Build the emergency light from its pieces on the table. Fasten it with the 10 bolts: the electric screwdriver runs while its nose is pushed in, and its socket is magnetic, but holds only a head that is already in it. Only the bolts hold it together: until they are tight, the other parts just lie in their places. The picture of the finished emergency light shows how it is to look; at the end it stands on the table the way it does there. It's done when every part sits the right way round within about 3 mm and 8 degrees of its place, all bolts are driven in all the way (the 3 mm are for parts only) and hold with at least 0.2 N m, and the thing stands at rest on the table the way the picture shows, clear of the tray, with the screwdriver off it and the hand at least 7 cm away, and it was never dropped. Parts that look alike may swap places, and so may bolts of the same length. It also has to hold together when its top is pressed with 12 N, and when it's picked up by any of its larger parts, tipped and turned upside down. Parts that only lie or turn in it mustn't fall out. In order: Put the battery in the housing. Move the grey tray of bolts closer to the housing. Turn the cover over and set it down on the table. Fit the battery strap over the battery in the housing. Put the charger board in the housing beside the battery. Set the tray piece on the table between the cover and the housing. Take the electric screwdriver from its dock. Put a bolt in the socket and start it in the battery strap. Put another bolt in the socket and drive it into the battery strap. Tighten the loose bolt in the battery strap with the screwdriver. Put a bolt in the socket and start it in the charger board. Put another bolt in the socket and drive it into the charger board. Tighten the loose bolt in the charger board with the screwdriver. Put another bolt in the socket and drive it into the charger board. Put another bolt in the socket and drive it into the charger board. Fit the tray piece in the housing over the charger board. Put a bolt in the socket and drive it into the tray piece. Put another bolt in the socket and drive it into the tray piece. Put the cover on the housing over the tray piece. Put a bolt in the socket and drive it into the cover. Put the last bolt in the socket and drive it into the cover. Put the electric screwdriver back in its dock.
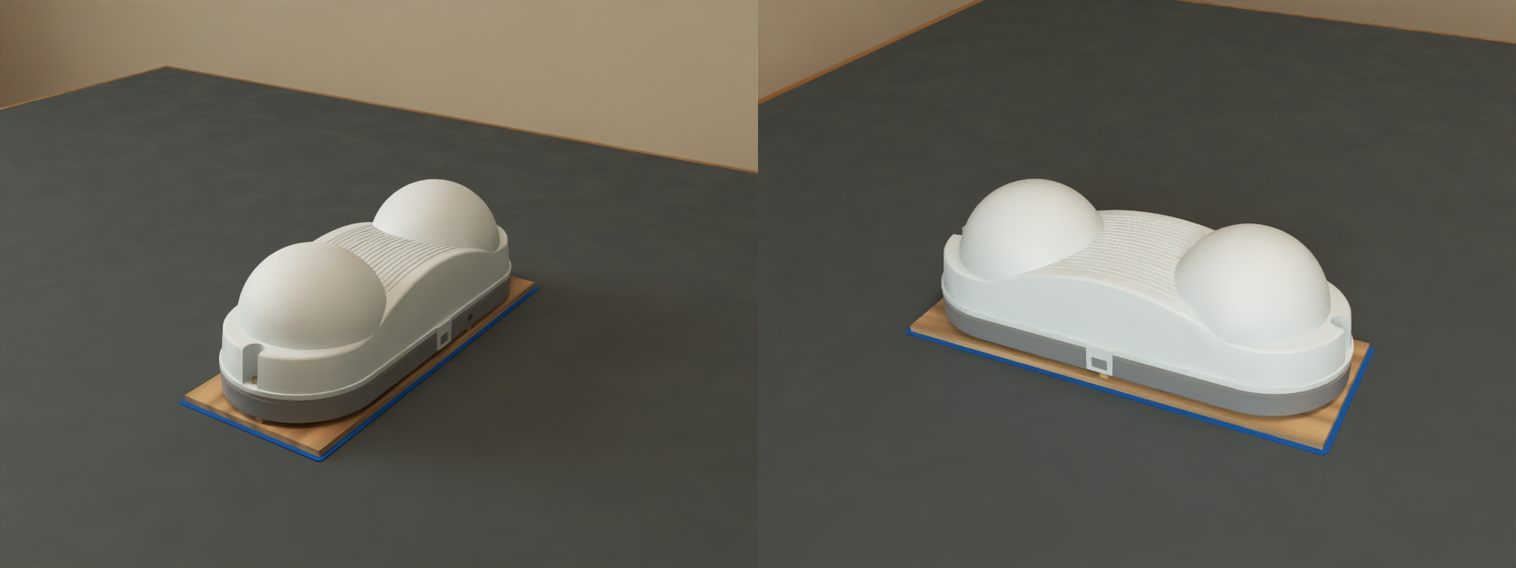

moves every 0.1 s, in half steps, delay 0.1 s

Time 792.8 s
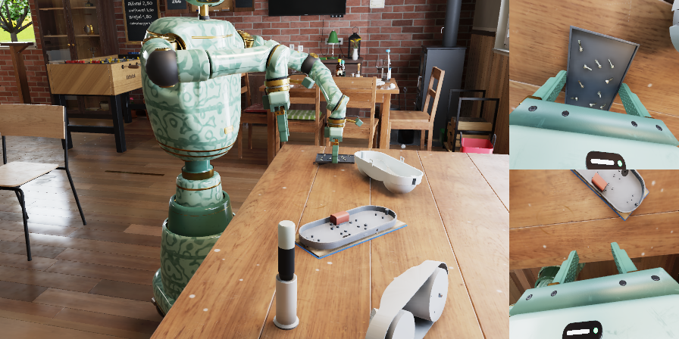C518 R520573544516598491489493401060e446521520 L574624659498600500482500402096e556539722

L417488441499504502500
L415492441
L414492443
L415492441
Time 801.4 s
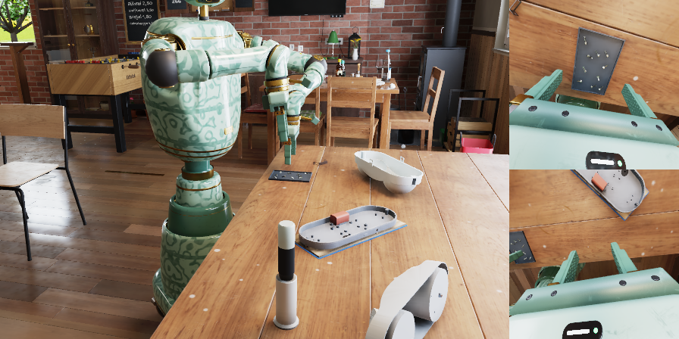C518 R520573544516598491489493401060e446521520 L531614630497600500480499402110e558539693

hold
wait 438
R500500500500500500492 L499498502
R499502498499496502500 L507490506501504498500
R497506495498492506500 L520480512501508498500
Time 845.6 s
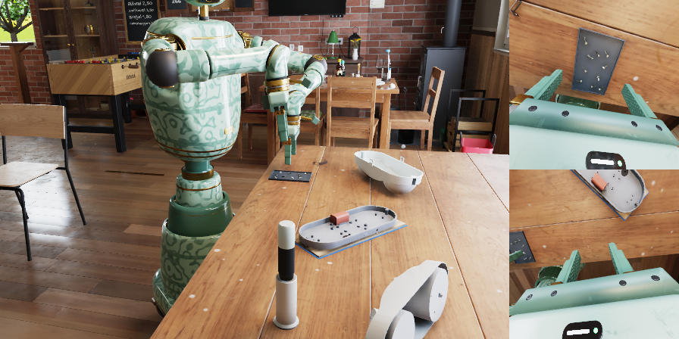C518 R520573544515598491489493401052e446521520 L531614630497600500479499402110e558539693

R498514491495484511500 L536466520499516496500
R499520487491478516500 L550452529499520496500
R498522485490474520500 L563444534500524494500
R499522483490472520500 L568444538500526494500
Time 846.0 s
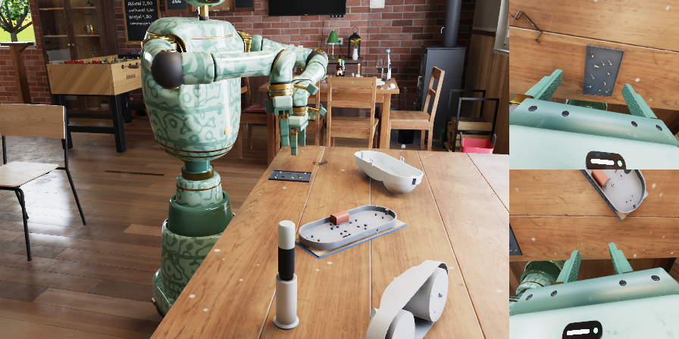C518 R520576542507599488503488401052e449522521 L540605635500600499468500405110e559534700

R499522481490470520500 L568442538500526494500
R499520481490472520500 L567440535500526494500
R497520481490472520500 L567440535500526494500
R499520481490472520500 L568440538500526494500
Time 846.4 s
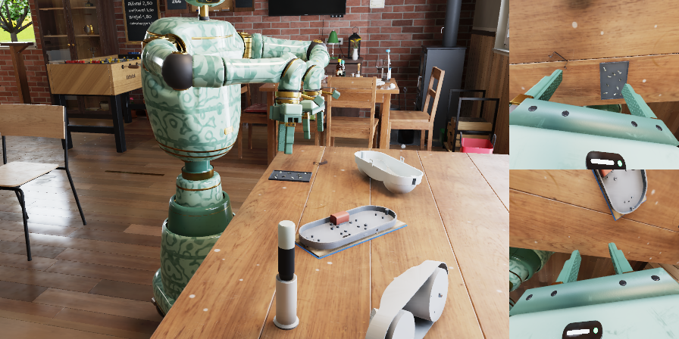C518 R520581538495598482526484405052e455523523 L555593642505600498449501414110e560526713

R500522479490472520500 L568440538500526494500
R500522479490472520500 L566442537500526494500
R500522479490472520500 L565444535500524494500
R500522479490472520500 L561450534500522494500
